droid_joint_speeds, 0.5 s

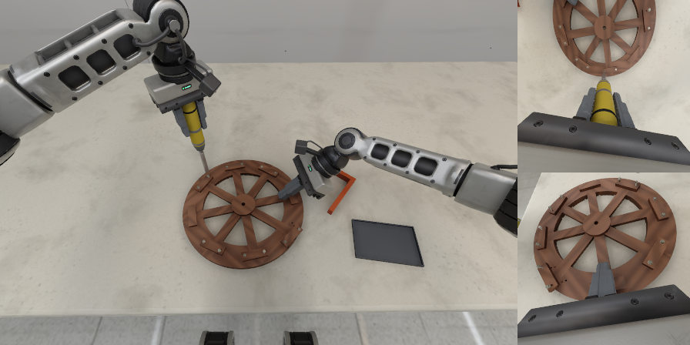R joints 52 34 -78 76 106 -57 -81, 433 -65 26, -15 66 -74, 97 23 0, 0. L joints 71 29 -66 87 -108 103 -91, 495 140 204, 0 0 -100, -60 80 0, 30. Torso joints 440. Base. Head 0 53. Camera 113 0 545, 60 0 -80, 0 -100 0

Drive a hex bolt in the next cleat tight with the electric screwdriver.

[0.00, 0.00, 0.00, 0.00, 0.00, 0.00, 0.00, 1.00, -0.04, 0.01, -0.02, 0.00, -0.03, -0.05, -0.01, 0.82, 0.000, 0.000, 0.000, 0.000, 0.00, 0.00]
